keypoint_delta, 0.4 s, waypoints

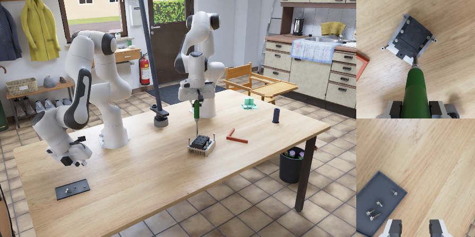R -466 697 1076, 39 91 17, 88 -31 -35, 32. L 85 579 1456, 0 100 -3, -99 0 -16, 30. Camera 845, -1 41 91, 100 3 0

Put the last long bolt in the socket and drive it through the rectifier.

R470549498414509447426535481 L500498498529500507469500497
